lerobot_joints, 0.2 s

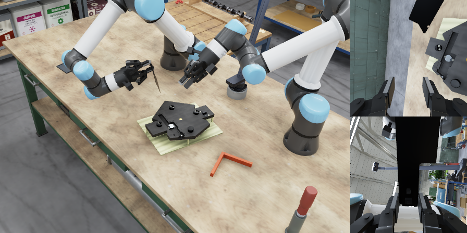R joints -3 43 88 14 65 80, 419 -203 227, -78 47 40, -37 17 -91, 28. L joints 39 -7 129 167 109 -57, 424 51 286, 72 -18 -67, -69 -11 -71, 44. Camera 1241 849 1063, -53 -55 -64, -74 67 4
{"right_j1.pos": -3.1, "right_j2.pos": 42.9, "right_j3.pos": 87.8, "right_j4.pos": 14.0, "right_j5.pos": 64.8, "right_j6.pos": 80.2, "right_grip.pos": 33, "left_j1.pos": 39.1, "left_j2.pos": -6.7, "left_j3.pos": 128.7, "left_j4.pos": 166.7, "left_j5.pos": 108.6, "left_j6.pos": -56.6, "left_grip.pos": 52}

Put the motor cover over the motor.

{"right_j1.pos": 2.2, "right_j2.pos": 49.0, "right_j3.pos": 82.6, "right_j4.pos": 3.2, "right_j5.pos": 62.7, "right_j6.pos": 71.6, "right_grip.pos": 0, "left_j1.pos": 42.3, "left_j2.pos": -1.7, "left_j3.pos": 125.8, "left_j4.pos": 171.6, "left_j5.pos": 106.2, "left_j6.pos": -65.8, "left_grip.pos": 52}
